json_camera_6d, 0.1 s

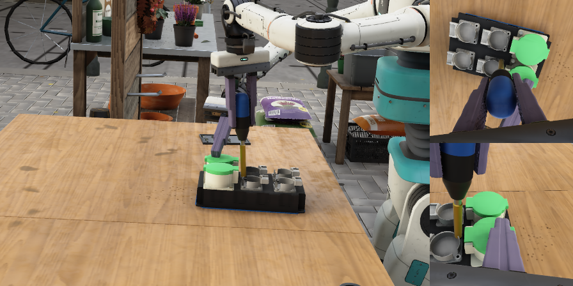R 3 19 1743, -25 71 -66, -97 -13 22, 0. L 63 -54 1691, 3 94 33, -94 14 -31, 36. Base. Camera 1363, 6 -96 -27
{"right": {"position": [0.003, 0.019, 1.743], "rotation": [-0.072, -0.691, -0.719, -0.966, -0.131, 0.223], "gripper": 0.000}, "left": {"position": [0.063, -0.054, 1.691], "rotation": [0.343, 0.304, -0.889, -0.939, 0.145, -0.313], "gripper": 0.036}, "base": [0.000, 0.000, 0.000]}

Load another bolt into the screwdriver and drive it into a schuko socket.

{"right": {"position": [0.007, 0.041, 1.752], "rotation": [-0.093, -0.656, -0.749, -0.968, -0.116, 0.222], "gripper": 0.000}, "left": {"position": [0.055, -0.054, 1.685], "rotation": [0.354, 0.295, -0.888, -0.929, 0.223, -0.296], "gripper": 0.026}, "base": [0.000, 0.000, 0.001]}
